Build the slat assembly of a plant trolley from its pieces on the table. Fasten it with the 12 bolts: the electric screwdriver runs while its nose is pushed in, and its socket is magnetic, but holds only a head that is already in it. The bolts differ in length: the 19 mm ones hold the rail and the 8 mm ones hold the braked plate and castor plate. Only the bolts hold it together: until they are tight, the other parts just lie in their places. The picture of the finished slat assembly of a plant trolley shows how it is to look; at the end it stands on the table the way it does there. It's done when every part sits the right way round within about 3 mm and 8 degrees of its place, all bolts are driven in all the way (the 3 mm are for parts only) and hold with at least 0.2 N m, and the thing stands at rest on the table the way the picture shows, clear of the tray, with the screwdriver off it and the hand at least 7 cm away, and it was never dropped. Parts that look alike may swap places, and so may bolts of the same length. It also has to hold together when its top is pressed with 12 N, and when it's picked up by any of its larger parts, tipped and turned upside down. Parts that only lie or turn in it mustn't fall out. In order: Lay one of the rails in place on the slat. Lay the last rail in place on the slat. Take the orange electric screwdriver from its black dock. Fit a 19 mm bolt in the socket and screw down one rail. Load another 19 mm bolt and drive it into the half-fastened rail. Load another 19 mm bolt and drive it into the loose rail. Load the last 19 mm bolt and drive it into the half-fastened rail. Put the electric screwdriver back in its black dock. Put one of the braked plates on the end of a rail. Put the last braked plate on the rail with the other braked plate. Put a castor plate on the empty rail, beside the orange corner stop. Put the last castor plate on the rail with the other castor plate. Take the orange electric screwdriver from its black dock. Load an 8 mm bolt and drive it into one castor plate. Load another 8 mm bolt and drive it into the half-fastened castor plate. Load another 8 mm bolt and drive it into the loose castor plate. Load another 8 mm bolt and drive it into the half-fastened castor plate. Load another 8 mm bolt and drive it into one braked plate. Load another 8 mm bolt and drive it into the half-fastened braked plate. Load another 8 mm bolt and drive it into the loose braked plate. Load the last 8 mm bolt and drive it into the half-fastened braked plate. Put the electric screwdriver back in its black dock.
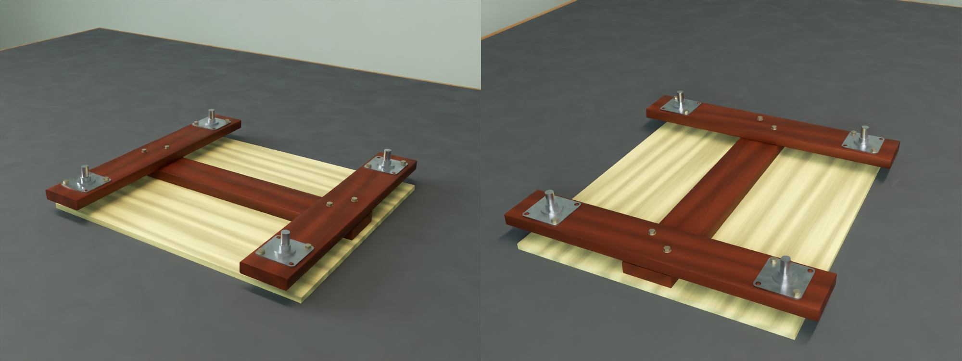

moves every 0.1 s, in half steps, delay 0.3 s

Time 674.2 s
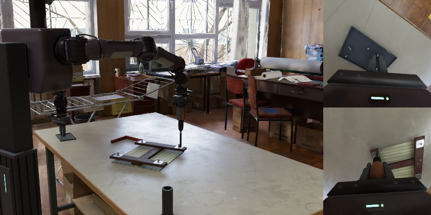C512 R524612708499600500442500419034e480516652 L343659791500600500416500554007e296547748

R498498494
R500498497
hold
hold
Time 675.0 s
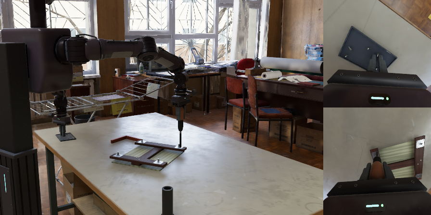C512 R524612708500600500442500419034e481516651 L343659791500600500416500554007e296547748

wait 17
L499498498500500500493
R499500498
R499502498
R496504498
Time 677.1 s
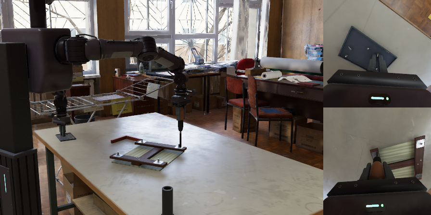C512 R524612708500600500442500419034e481516651 L343659791500600500416500554007e296547748

R498506497
R499510498502500499500
R500510497
hold
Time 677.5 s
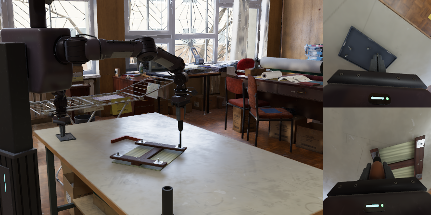C512 R524612708500600500442500419034e480516652 L343659791500600500416500554002e296547748

R500506497
hold
hold
hold
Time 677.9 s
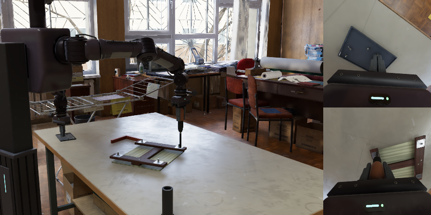C512 R524613708500600500442500419034e480517652 L342659791500600500416500554002e297547749

hold
hold
hold
R500506497 L500494497
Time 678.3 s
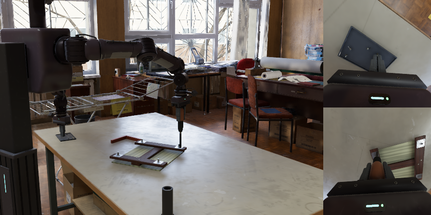C512 R524613708500600500442500419034e480517652 L343659791500600500416500554002e297547749

R500508497 L500488497
L502478496500504500500
R500508497 L507470495500510500500
R499508496 L516468491499526498500
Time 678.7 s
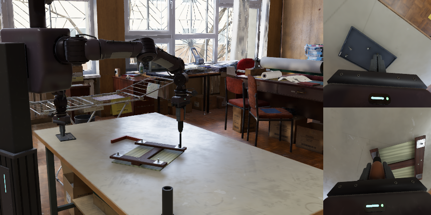C512 R524613708500600500442500419034e480517652 L343658791500600500416500554002e296547749

L527474483497546495500
L536482475497564492500
L545488470499578491500
L548490468500586490500
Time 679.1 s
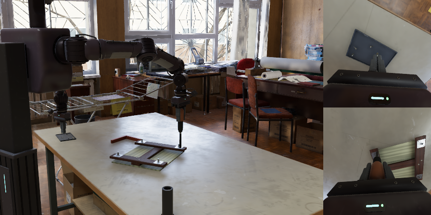C512 R524613708500600500442500419034e480517652 L345652789502600499425502566002e295545749

L550492467501588487500
L550492467501586487500e521490512
L550490467502586486500
R500508497 L551488468504586485500
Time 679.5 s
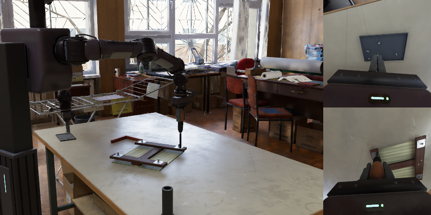C512 R524613708500600500442500419034e480517652 L355650783508600496477506597002e296543750

L547488469506586484500
L548490471507586483500
R498506497 L551490471509586481500
L550490470512586482500
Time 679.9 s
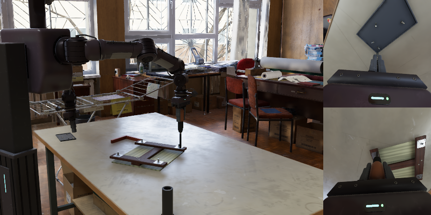C512 R524614708500600500442500419034e480518652 L366648776514599491543502590002e299541752

L550492467513586481500e531490510
L551492468512584479500
L551490468514584478500
L550492470515584477500
